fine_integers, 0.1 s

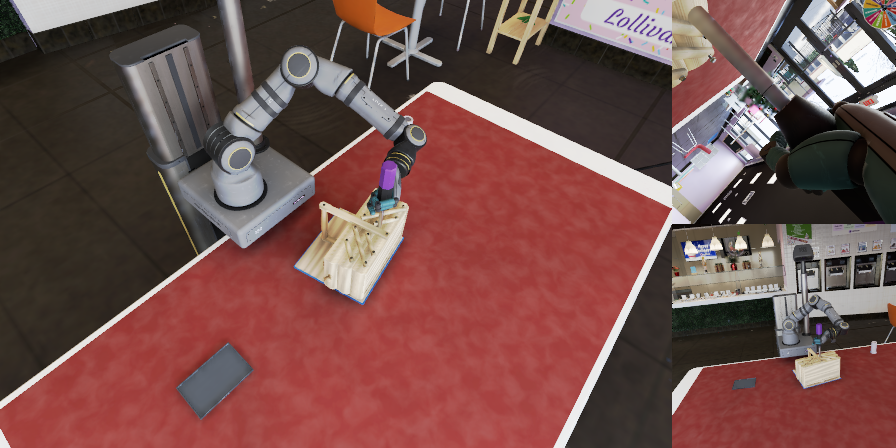R 430 84 278, -35 -93 -9, 93 -35 -7, 0, tips 31 55 86, 16 29 61, 5 28 60. Base. Camera 761 -390 946, -40 46 -79, 74 67 1
43047,8436,27819,15245,11323,-14640,0,3097,5479,8564,1620,2865,6121,464,2782,6038,0,0,0

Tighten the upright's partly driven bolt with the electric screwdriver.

45309,8810,27860,15256,11429,-14483,0,2854,6180,8159,1805,3663,4319,485,3779,4641,24,-16,-1
